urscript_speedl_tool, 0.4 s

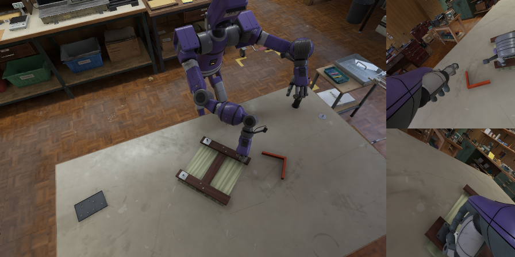R 216 1086 622, -4 100 -2, -37 -3 -93, 0, tips 18 36 106, 18 57 107, 7 45 63, -11 43 56. L 469 826 846, 0 100 1, -3 -1 100, 0, tips 65 -96 80, 23 -81 105, 5 -84 111, -13 -79 106. Base. Camera 1119, -4 79 61, 100 5 0

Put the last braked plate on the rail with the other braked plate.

speedl(in_tool([-0.003, -0.003, 0.002, 0.00, 0.00, -0.13]), a=5) # right
rq_move(254) # right
set_thumb([0.000, 0.000, 0.000]) # right
set_index([0.000, 0.000, 0.000]) # right
set_middle([0.000, 0.000, 0.000]) # right
set_ring([0.000, 0.000, 0.000]) # right
speedl(in_tool([0.000, 0.000, 0.000, 0.00, 0.00, 0.00]), a=5) # left
rq_move(255) # left
set_thumb([0.000, 0.000, 0.000]) # left
set_index([0.000, 0.000, 0.000]) # left
set_middle([0.000, 0.000, 0.000]) # left
set_ring([0.000, 0.000, 0.000]) # left
set_base([0.000, 0.000, 0.000])
